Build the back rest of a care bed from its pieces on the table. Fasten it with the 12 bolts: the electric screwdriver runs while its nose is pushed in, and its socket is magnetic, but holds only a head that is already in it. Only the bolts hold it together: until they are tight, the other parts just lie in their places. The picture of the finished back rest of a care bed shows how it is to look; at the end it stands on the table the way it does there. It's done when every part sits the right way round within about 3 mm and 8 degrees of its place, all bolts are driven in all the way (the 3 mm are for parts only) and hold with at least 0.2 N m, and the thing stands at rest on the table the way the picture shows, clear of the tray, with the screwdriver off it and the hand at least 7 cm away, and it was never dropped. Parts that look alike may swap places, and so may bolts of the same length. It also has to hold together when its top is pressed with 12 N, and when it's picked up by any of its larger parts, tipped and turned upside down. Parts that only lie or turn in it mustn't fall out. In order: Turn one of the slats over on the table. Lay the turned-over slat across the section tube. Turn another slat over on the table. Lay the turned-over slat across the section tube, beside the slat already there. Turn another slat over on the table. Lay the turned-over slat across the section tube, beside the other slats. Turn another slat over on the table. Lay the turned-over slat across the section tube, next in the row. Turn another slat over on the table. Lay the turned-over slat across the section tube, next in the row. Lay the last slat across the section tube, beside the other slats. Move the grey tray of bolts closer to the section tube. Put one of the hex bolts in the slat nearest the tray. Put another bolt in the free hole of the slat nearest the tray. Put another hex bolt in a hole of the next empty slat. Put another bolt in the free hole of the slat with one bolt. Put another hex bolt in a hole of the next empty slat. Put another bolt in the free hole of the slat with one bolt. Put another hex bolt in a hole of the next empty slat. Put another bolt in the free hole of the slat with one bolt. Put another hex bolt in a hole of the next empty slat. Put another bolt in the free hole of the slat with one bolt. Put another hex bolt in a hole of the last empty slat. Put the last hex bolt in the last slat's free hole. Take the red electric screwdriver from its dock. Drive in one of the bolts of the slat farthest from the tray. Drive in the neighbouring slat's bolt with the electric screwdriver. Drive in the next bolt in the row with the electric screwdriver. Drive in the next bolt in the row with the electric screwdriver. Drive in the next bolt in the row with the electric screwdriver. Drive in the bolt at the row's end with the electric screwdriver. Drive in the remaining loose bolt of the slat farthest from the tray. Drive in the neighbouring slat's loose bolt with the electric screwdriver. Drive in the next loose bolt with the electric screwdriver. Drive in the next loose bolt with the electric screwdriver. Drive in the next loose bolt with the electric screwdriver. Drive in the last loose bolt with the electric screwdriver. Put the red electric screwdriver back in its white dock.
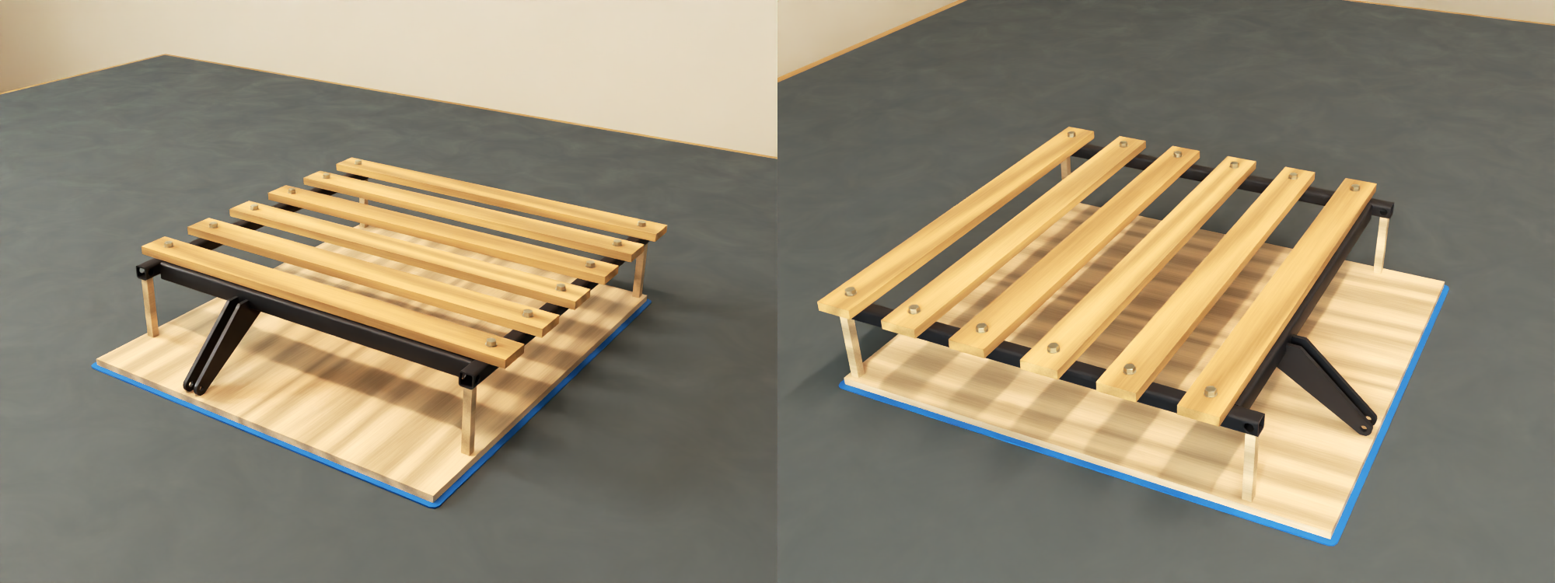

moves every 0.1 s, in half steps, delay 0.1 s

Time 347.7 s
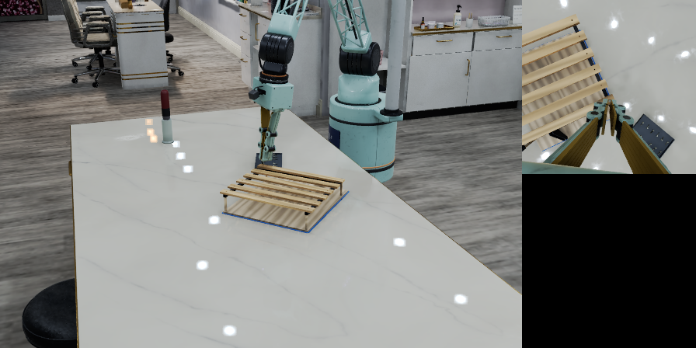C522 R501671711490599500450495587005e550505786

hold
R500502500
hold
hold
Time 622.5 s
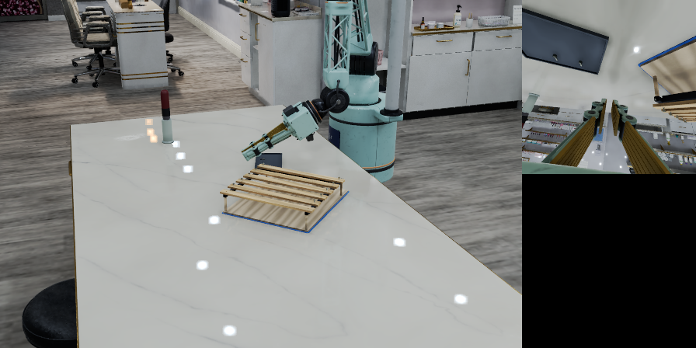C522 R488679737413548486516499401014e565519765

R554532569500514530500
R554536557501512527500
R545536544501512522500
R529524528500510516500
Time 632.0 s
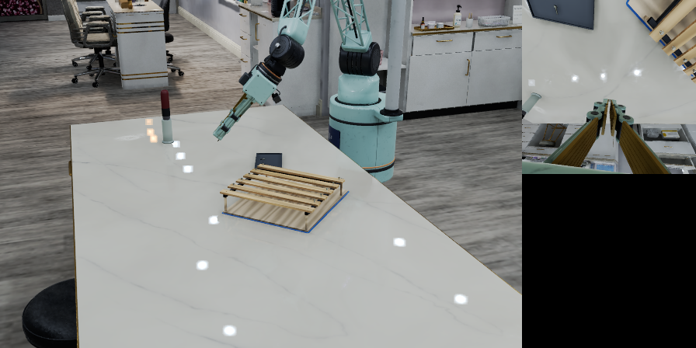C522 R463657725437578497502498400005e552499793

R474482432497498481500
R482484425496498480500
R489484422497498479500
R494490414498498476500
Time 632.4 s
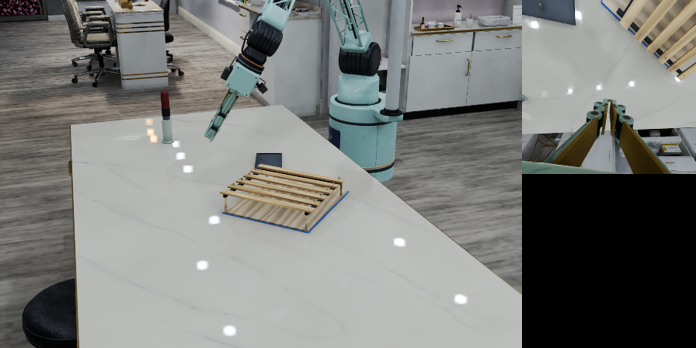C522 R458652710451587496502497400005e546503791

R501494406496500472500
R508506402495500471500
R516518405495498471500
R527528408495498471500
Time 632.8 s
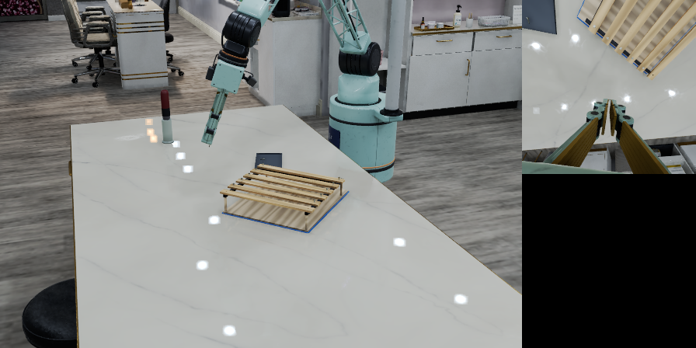C522 R458650690469595496501497400005e538514782

R537534414495498471500
R547540419495498471500
R553550426495500471500
R555554438495500471500
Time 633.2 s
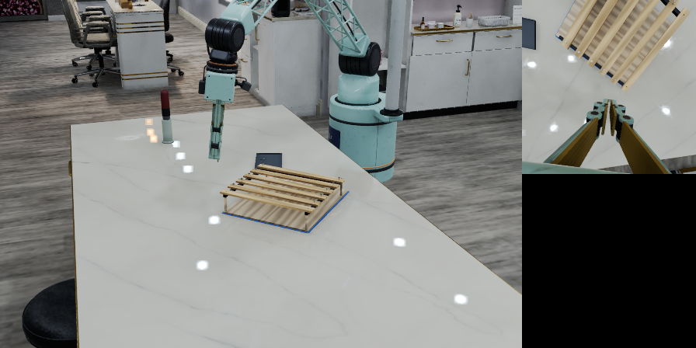C522 R465656670490599495501495400005e531531769

R551556452495500473500
R538544470497500481500
R522532486496500489500
R510518497
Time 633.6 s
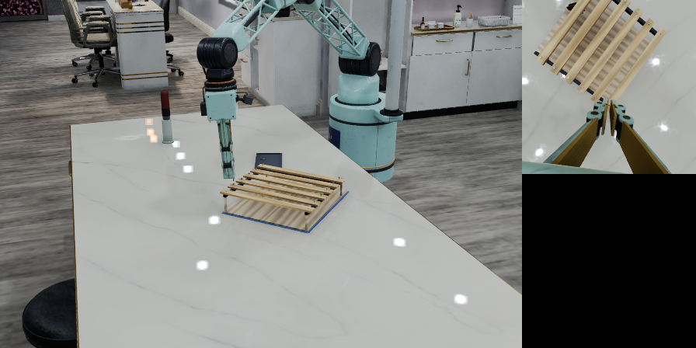C522 R475666659507600494500494400005e527545761

hold
R503502501
hold
hold
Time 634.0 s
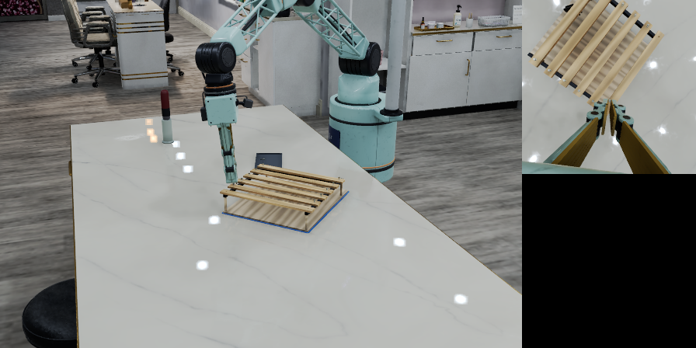C522 R476668658510599492500492400005e526546761

hold
hold
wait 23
R496502500
R489504501
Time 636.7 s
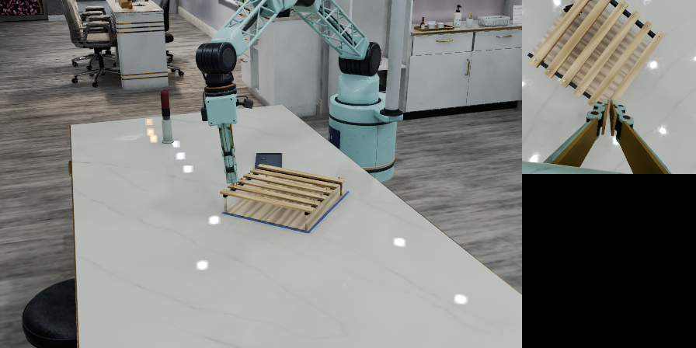C522 R476668658509599492500492400005e526546760

R481508499
R475508500
R473512501
R475510500
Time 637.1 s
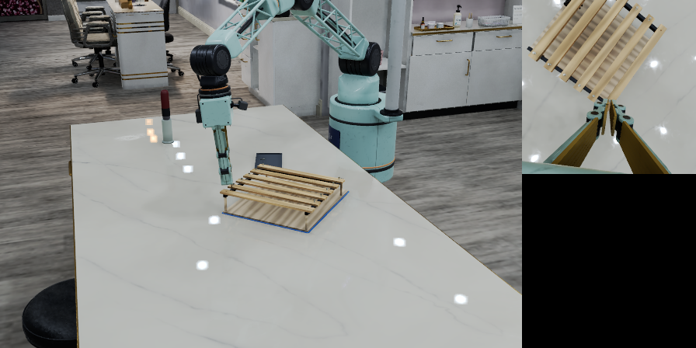C522 R472669658510599493500493400005e524549760

R483512498
R490508499
R497506499
R500504500
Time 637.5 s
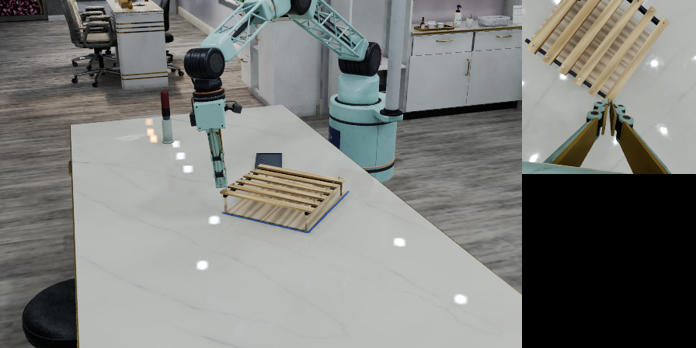C522 R468672658510599493500493400005e521553759

hold
hold
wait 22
R500504500
R499506503
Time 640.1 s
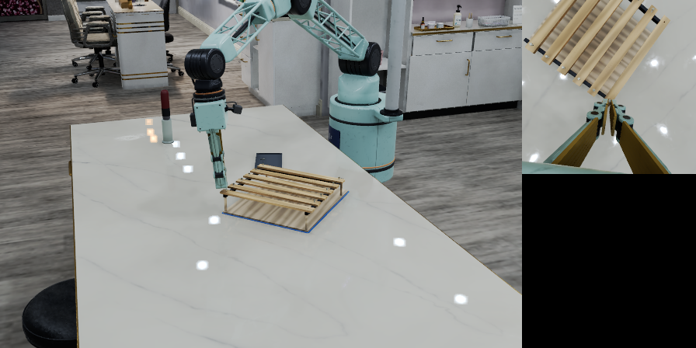C522 R468672658509599492500492400005e521553759

R499508503
R501506502
hold
hold
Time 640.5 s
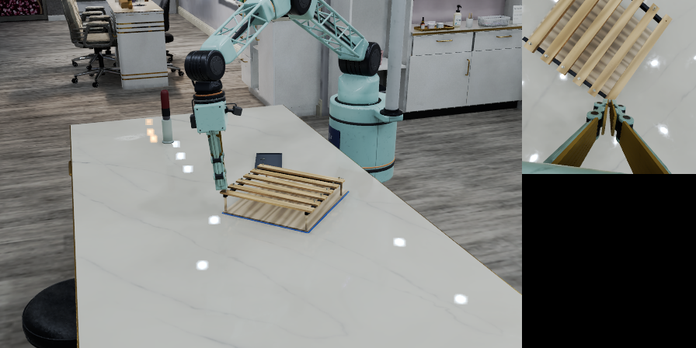C522 R468673659510599492500492400005e521553759

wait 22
R500502500
R501504502
R501504502
R500504500
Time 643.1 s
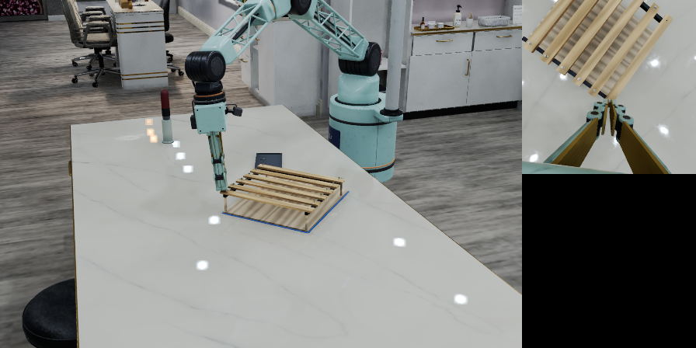C522 R469674659509599493500493400005e521553759

R500504500
R500504500
hold
R498504501
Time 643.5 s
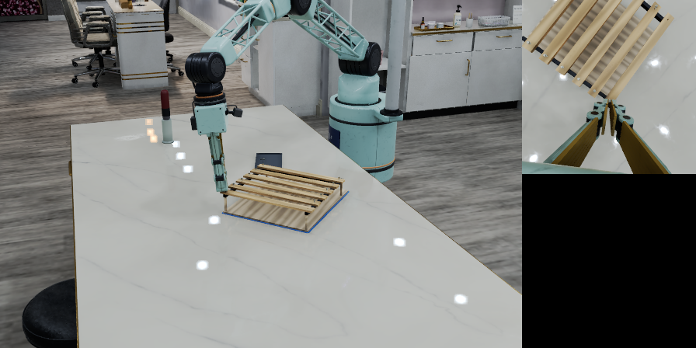C522 R469675659509599492500492400005e521553759

hold
R500504500
hold
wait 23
R500502500
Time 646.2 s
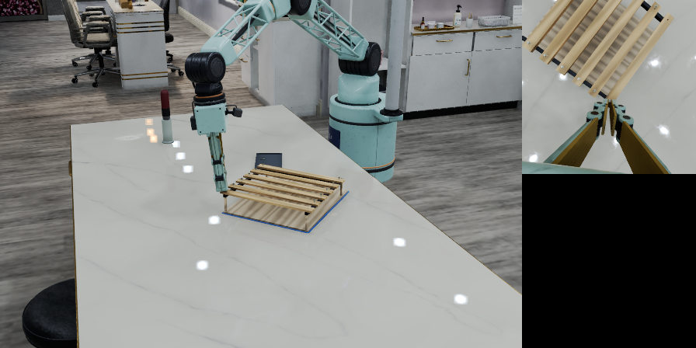C522 R469675659510599492500492400005e521553759

R500500500500500500514
R500500500500500500505
hold
hold
hold
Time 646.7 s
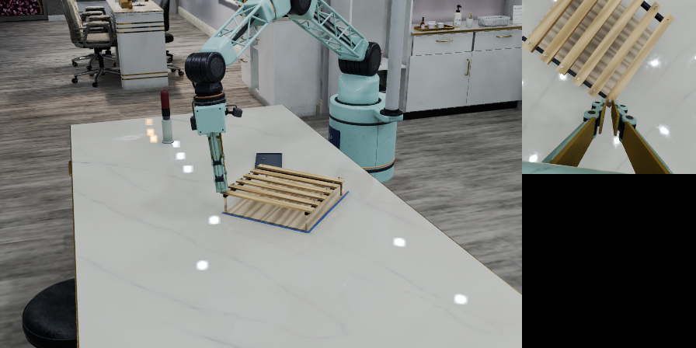C522 R469675659510599492500492400011e521553759

hold
R501496502
R502490504501500502500
R505480513501500506500
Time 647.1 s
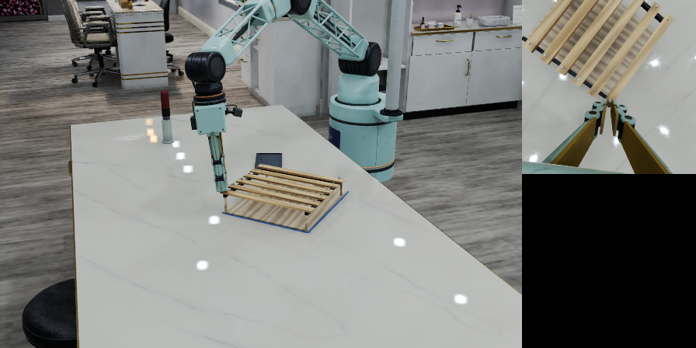C522 R469674659509599493500492400011e521553760

R508470532501502513500
R514460551502502520503
R523466567503502526500
R528476576503502530500
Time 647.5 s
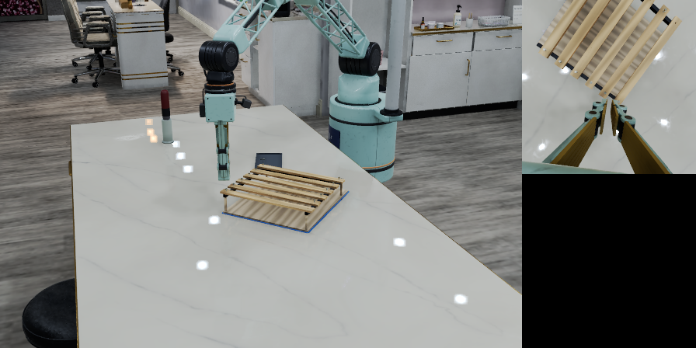C522 R471668667498600493500493400011e527539765

R532480587505502534500
R532486592506504536500
R532492592506504536500
R530498588507502533500
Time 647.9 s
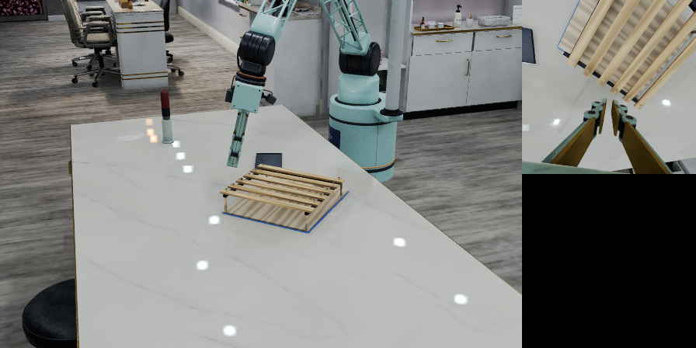C522 R477665687474596493499492400014e543517776

R526502584507504530500
R520506578508504527500
R518508575508504527500
R522510573506504528500
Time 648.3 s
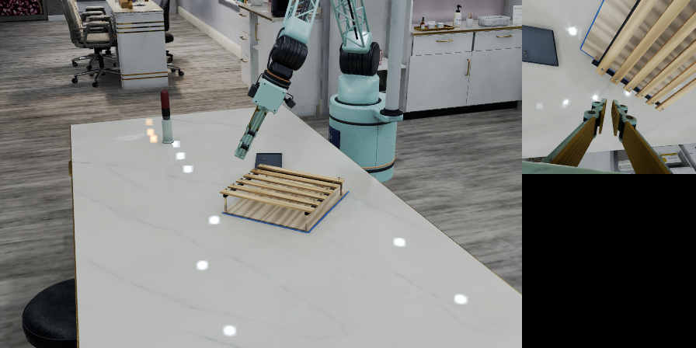C522 R483665705453588495499494400014e555506783

R525514571506504528500
R527516574506504528500
R525520582506504531500
R526520589505504534500
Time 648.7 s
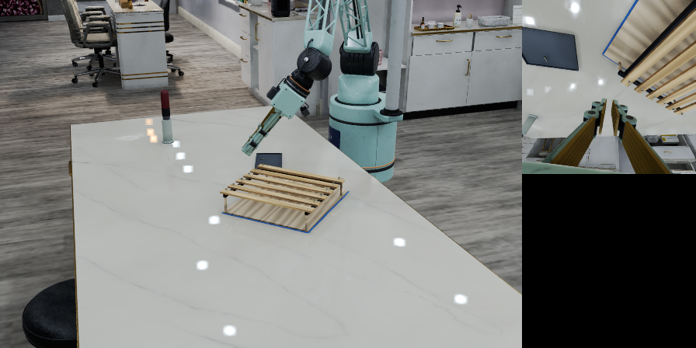C522 R489669721436577497499495400014e563503783

R529524587506504536500
R529526587507506537500
R527532588507506537500
R526534584507506537500
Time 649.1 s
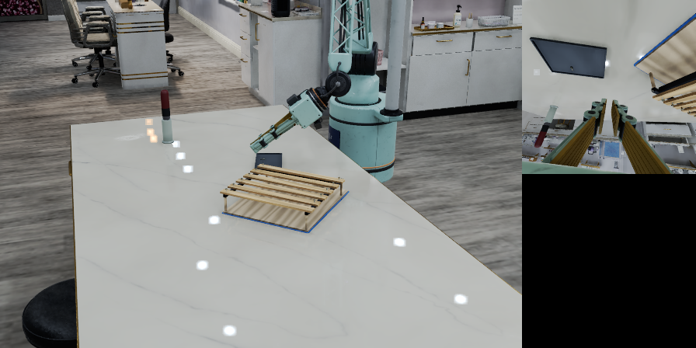C522 R495674741419558499499496400014e570509774

R525534575506506536500
R524538569507504533500
R522540561506504531500
R519542551504504528500
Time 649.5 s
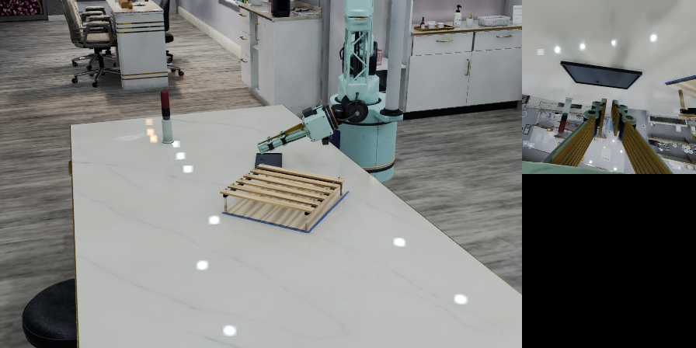C522 R501682757408538500499498400014e577528754

R513536536504504520500
R504526520502504512500
R503514510501504506500
hold
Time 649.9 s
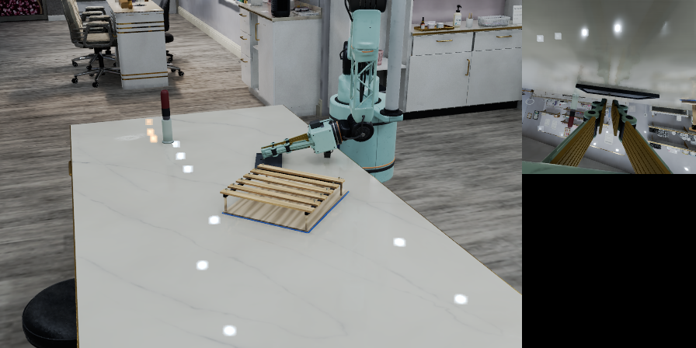C522 R503689764404526502498499400014e581549739

R500500500
hold
hold
hold
hold
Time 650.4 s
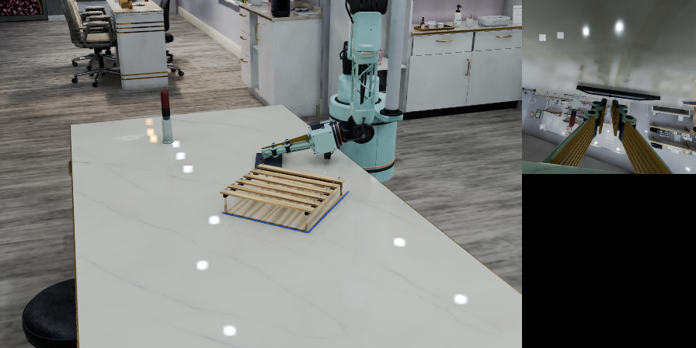C522 R503689764403526503497499400014e582551738

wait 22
R500502500500500500497
R498504501500502500507
R498508501
R498508501
R500508500
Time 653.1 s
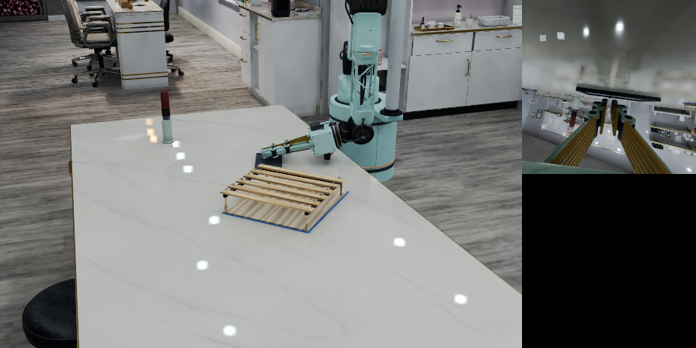C522 R503690764403526504496499400011e582552738

R502508499
R502508499
R500506500
R498506501
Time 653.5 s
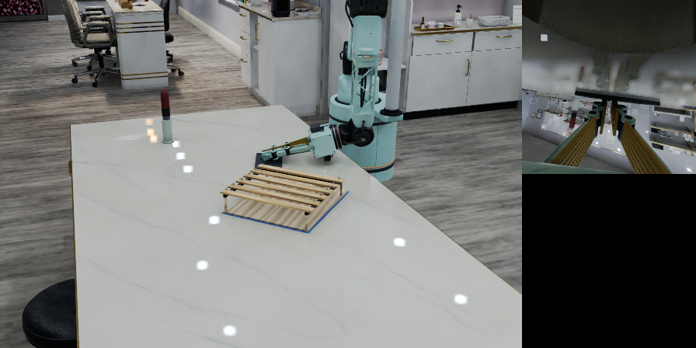C522 R503691764403526504496499400011e582554737

hold
hold
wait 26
R498504501502500499489
hold
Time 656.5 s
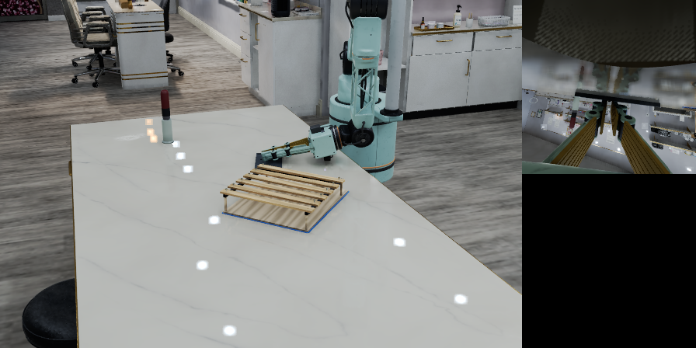C522 R503692764403525504496499400011e582554736

hold
hold
hold
R498498501
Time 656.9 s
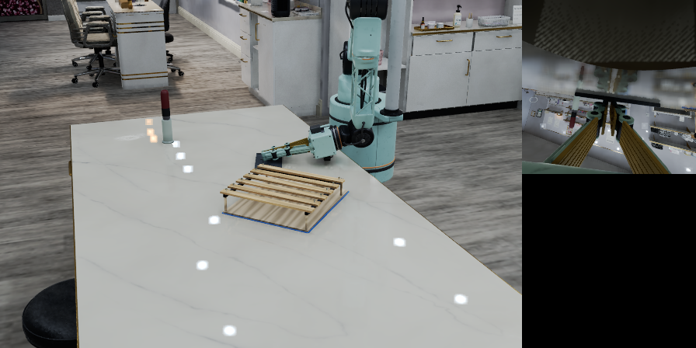C522 R503692764403525504496500400005e582555736

R496492497
R486480487499498494500
R473470471498496488500
R459464454498494480500
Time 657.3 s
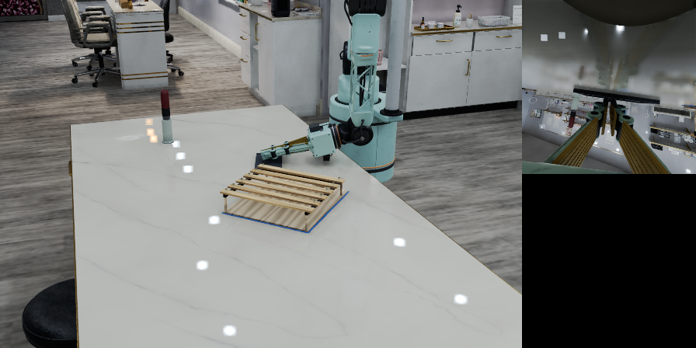C522 R502690763404527503497500400005e580550739

R449462437498490476500
R449462423499488473500
R458464416498486471500
R469464410498486471500
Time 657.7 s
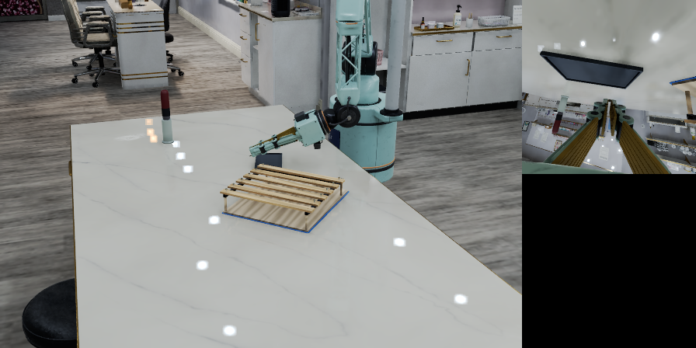C522 R492682750409541500500501400005e570528755

R477466408499484473500
R481468408499484473500
R487468405498486471500
R492468402498486471500
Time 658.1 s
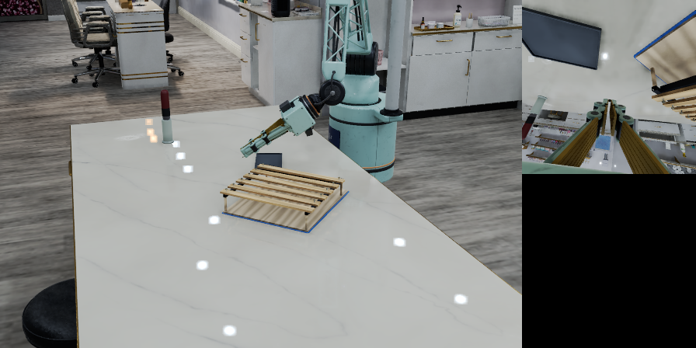C522 R486674730419558494508501400005e565513771

R500472400499486473500
R505476401499486473500
R507480405500486475500
R509480408499486478500
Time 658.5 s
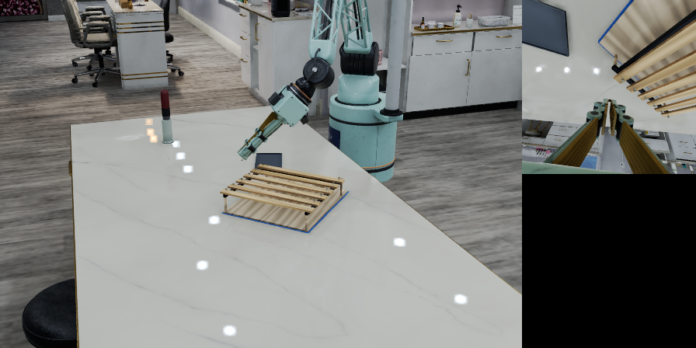C522 R485668709433573490516501401005e563507778

R514482408499488478500
R517484411501488477500
R521486413502488478500
R526488415502490478500
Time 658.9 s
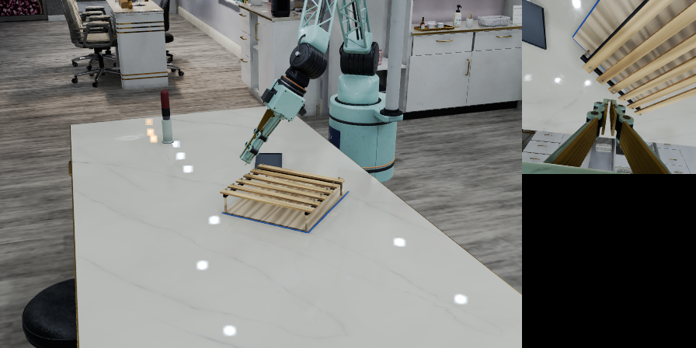C522 R488664689447584487523500403005e561509777

R532490412501490477500
R537492409503488476500
R541494409504488475500
R547496406504488475500
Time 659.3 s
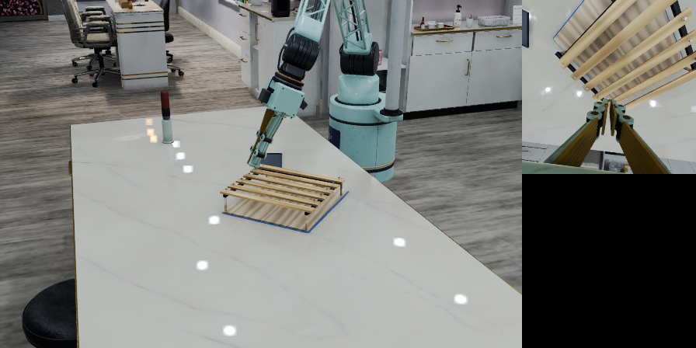C522 R494661670462592488530499405005e559515771

R552500408503488473500
R558502411504488475500
R564506417504488475500
R568512424504488475500
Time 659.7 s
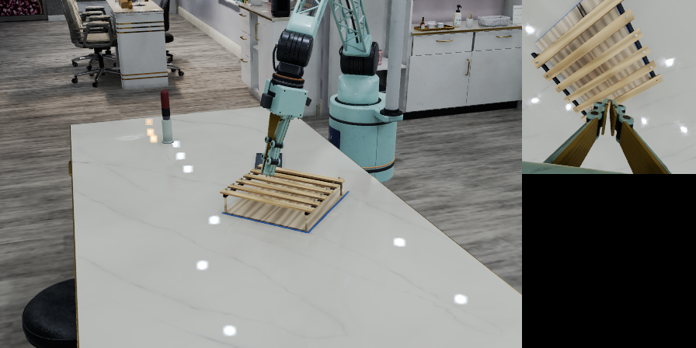C522 R505660650480598491538499407005e557528759

R573518433506488474500
R584520440509488475500
R582526455508490477500
R575532470506492478500
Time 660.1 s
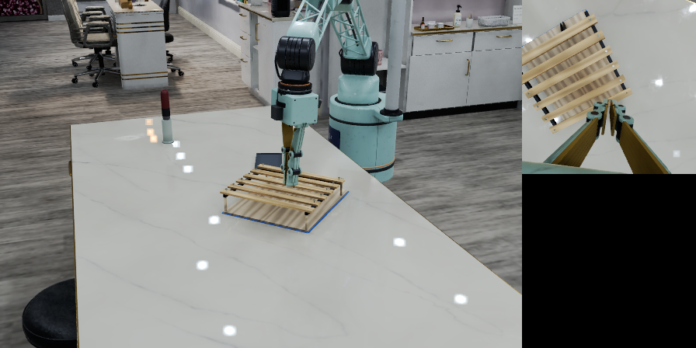C522 R521662635498600497545498411005e557546747

R554530482505494484500
R532524492503496489500
R517516498
R504506500500500496500
